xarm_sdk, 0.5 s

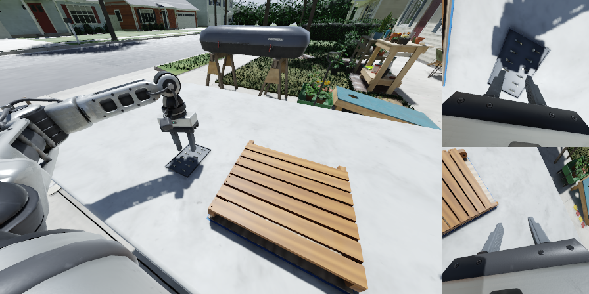R 490 -246 301, 56 26 -79, 82 -31 48, 52. L 410 333 45, -2 -14 -99, -24 96 -13, 43. Base. Head 28 40. Camera 115 40 382, 68 36 -64, 47 -88 0
right.set_servo_cartesian([489.8, -245.7, 301.1, 148.8, -22.5, 82.7])
right.set_gripper_position(403)
left.set_servo_cartesian([409.9, 332.7, 45.1, -172.3, -3.2, -166.4])
left.set_gripper_position(331)
base.move(0.0, 0.0, 0.0)
head.move(28.0, 40.1)

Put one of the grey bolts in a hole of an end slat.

left.set_servo_cartesian([417.8, 346.3, 46.2, -164.1, -11.9, -148.4])
left.set_gripper_position(88)
head.move(27.9, 40.1)
